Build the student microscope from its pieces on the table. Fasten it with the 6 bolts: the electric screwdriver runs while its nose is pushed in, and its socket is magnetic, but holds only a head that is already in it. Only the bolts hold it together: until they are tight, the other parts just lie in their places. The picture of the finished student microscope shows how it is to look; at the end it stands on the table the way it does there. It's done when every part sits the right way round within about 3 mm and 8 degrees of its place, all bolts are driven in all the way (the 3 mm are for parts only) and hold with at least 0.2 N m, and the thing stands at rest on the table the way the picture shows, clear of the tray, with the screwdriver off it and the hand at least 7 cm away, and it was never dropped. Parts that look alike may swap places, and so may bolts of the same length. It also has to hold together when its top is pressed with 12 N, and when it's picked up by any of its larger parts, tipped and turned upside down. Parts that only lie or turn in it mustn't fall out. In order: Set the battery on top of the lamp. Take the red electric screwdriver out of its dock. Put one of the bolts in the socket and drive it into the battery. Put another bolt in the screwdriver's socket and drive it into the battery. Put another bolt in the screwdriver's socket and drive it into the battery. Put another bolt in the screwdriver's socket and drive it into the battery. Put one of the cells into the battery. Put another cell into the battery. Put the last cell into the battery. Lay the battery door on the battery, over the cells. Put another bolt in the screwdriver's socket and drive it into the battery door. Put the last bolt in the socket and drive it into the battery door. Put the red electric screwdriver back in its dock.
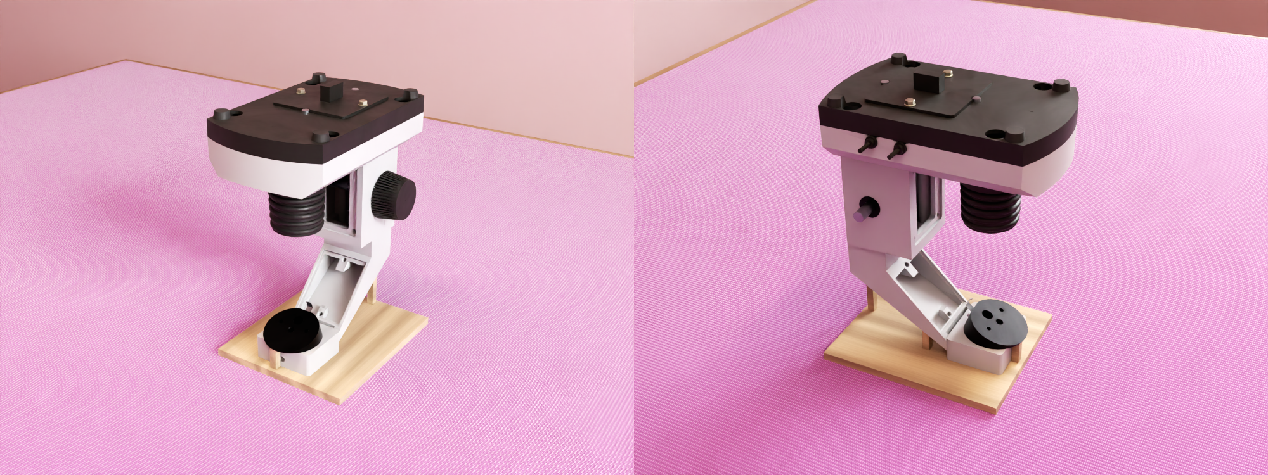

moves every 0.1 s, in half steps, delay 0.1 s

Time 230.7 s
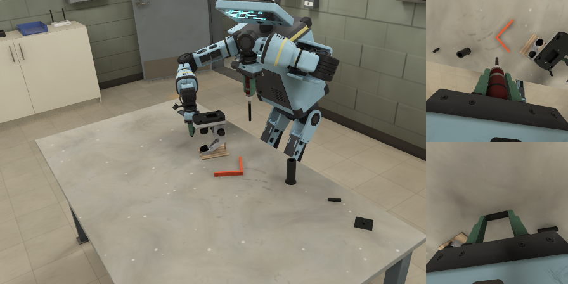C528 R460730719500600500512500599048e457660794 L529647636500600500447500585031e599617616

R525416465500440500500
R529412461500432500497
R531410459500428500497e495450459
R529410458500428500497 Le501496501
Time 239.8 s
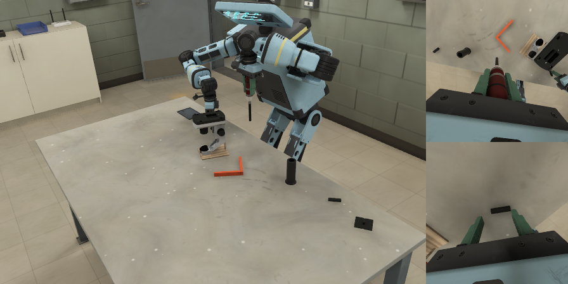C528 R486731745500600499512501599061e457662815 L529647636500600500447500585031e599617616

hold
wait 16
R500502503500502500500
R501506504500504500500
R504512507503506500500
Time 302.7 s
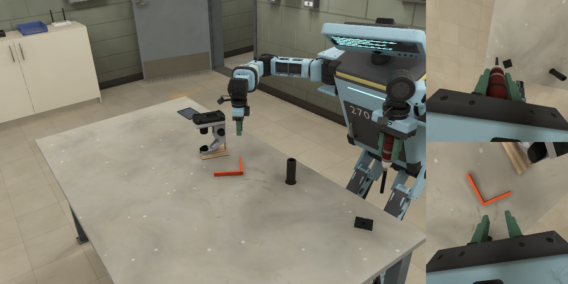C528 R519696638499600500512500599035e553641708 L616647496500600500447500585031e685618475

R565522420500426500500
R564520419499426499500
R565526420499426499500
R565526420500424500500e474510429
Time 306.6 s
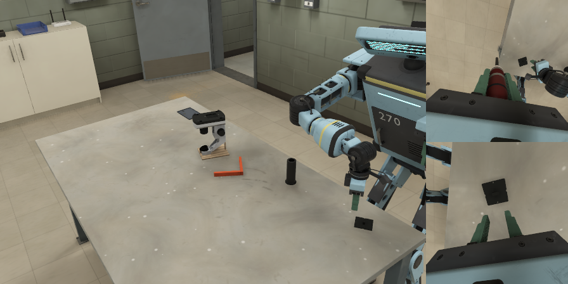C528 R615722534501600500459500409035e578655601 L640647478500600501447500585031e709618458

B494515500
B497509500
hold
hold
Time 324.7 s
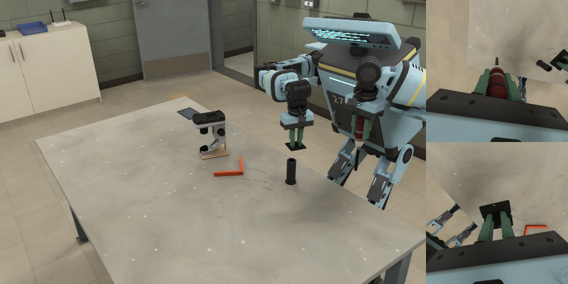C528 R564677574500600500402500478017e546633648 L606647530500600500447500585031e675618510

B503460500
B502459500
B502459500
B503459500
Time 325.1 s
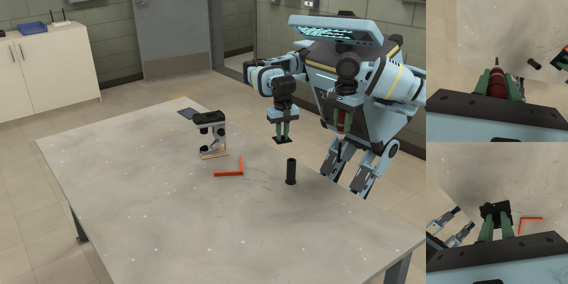C528 R554677588500600500402500478017e536633662 L595647544500600500447500585031e665618524

B503459500
B502459500
B502459500
B502458500
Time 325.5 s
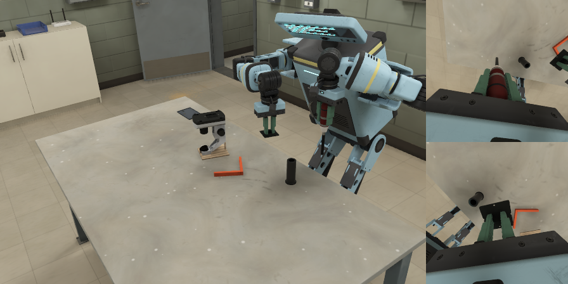C528 R544677603500600500402500478017e525633677 L585647559500600500447500585031e655618538

B502459500
B503459500
B503460500
B502460500
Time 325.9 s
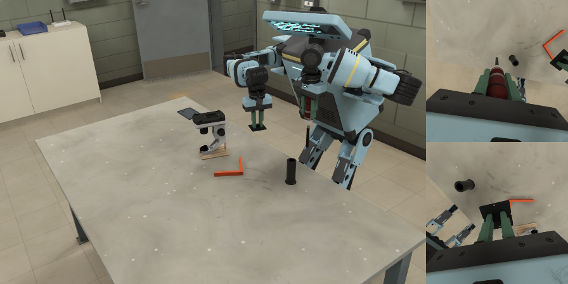C528 R534677617500600500402500478017e515633692 L575647574500600500447500585031e644618553

B502461500
B502462500
B502462500
B502463500
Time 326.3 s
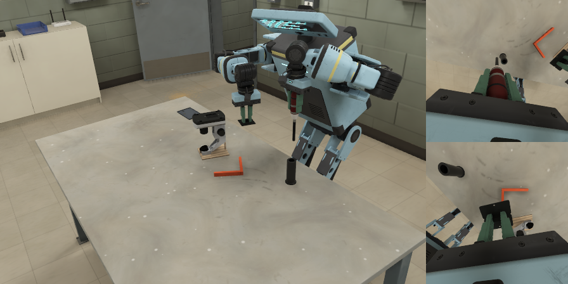C528 R524677631500600500402500478017e505633705 L565647588500600500447500585031e635618567

B502464500
B502465500
B502465500
B502467500
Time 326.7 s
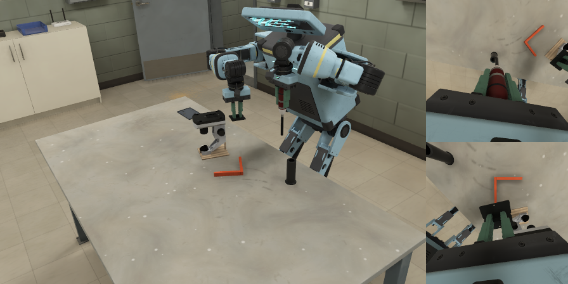C528 R515677644500600500402500478017e496633718 L556647600500600500447500585031e626618580

B502468499
B502469499
B502470500
B502472500
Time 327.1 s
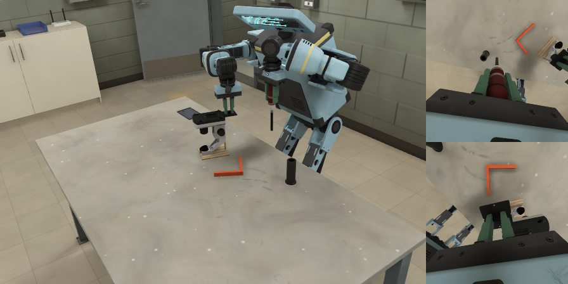C528 R507677656500600500402500479017e488633730 L548647612500600500447500585031e617618591

B502473500
B501475500
B501476500
B501478500
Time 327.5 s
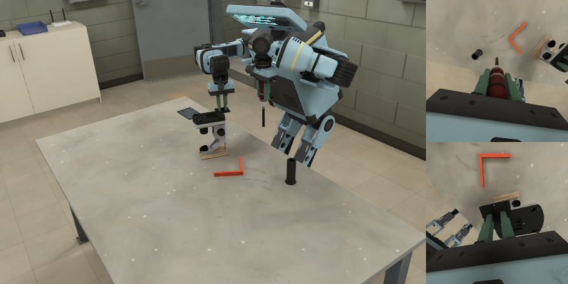C528 R500677665500600500402500478017e481633739 L541647621500600500447500585031e610618601

B501479500
B501481500
B501483500
B501484500
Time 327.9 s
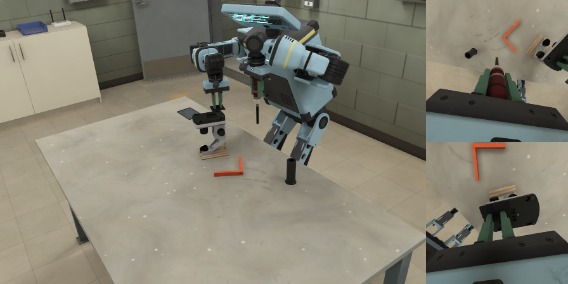C528 R495677673500600500402500479017e476633747 L536647629500600500447500585031e605618608

B501486500
B501488500
B501490500
B501491500
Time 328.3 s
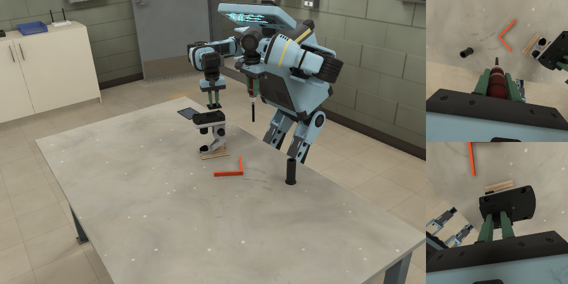C528 R491677678500600500402500479017e473633752 L532647634500600500447500585031e602618613

B500493500
B500495500
B500497500
hold
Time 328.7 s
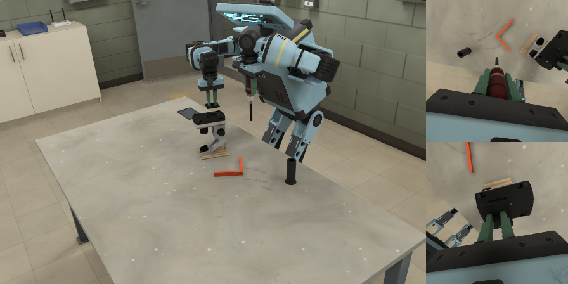C528 R489677680500600500402500479017e471633754 L530647637500600500447500585031e600618616

hold
hold
hold
hold
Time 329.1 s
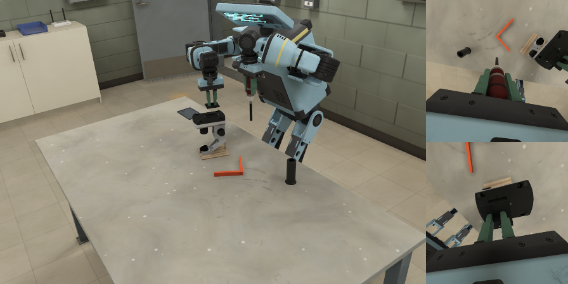C528 R489677680500600500402500479017e471633755 L530647637500600500447500585031e600618616

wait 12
R499510499
R497520497
R496534496
R496540496
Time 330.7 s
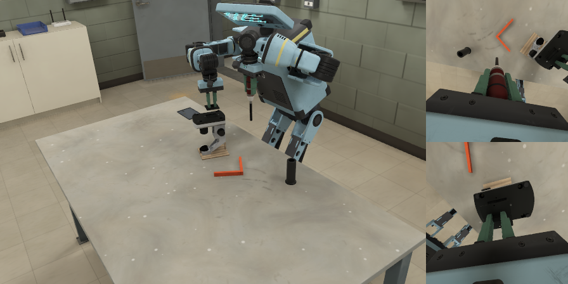C528 R489679680500600500402500478017e471634755 L530647637500600500447500585031e600618616

R496536498
R499524499
R500514500
hold
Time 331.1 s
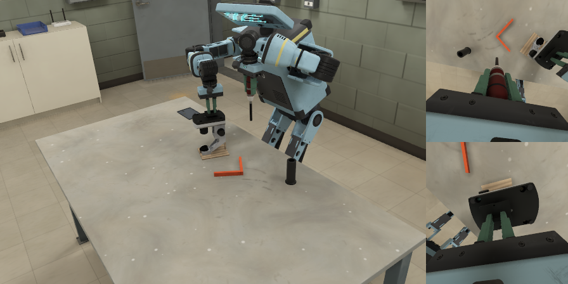C528 R488686679500600500402500479017e471638754 L530647637500600500447500585031e600618616

hold
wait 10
R499506499
R499510499
R499512499
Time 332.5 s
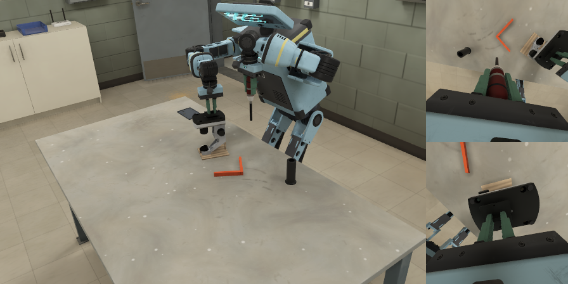C528 R488687679500600500402500479017e471639754 L530647637500600500447500585031e600618616

R500510500
R500510500
R500510500
hold
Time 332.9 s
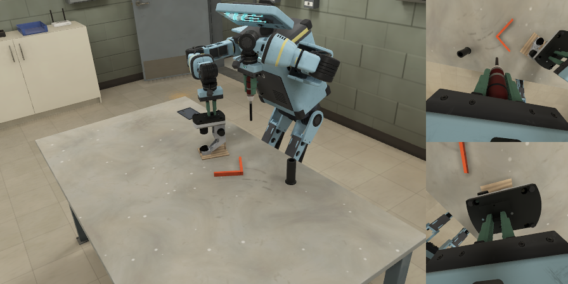C528 R488689679500600500402500478017e471640754 L530647637500600500447500585031e600618616

R500500500
hold
hold
hold
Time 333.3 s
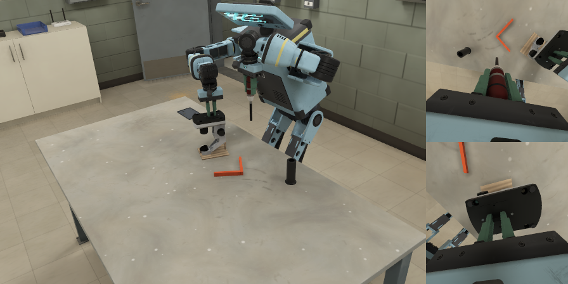C528 R488689679500600500402500478017e471640754 L530647637500600500447500585031e600618616

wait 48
R500500500500500500515
R500500500499500501514
hold
hold
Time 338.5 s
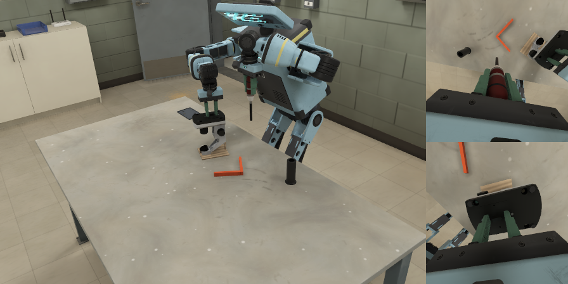C528 R488690679500600499402500478032e471640754 L530647637500600500447500585031e600618616

hold
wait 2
R500498500 L494498508
R500496500 L485498519
R500488506501498501500 L470496538
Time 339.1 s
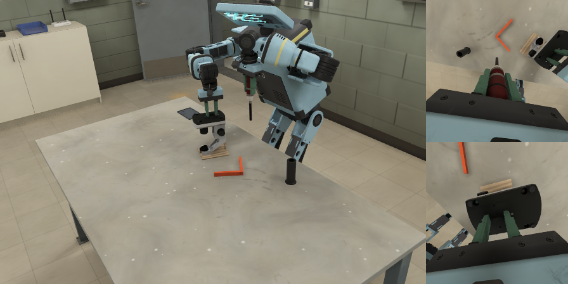C528 R488689679500600499402499479031e471640754 L529647638500600500447500585031e599618616

R498478513501494501503 L454494554
R490476531500488500500 L444494566
R481480554500480500483 L438496574e426474526
R473486578500472500500 L436496579
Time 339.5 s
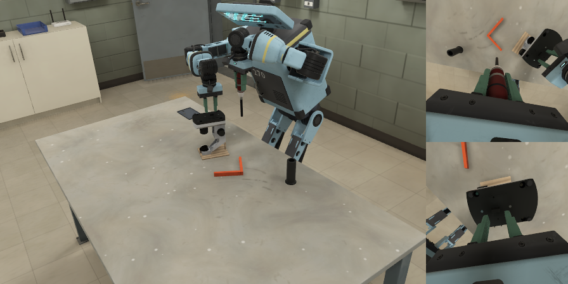C528 R486685684499600500404499472034e469638757 L519646650500600500447500585031e588615618

R468494593501466499478e457500587 L437494580
R466498600501464499500 L437492580
R469500603500462500500 L436494579
R469504603501462499500 L438498577
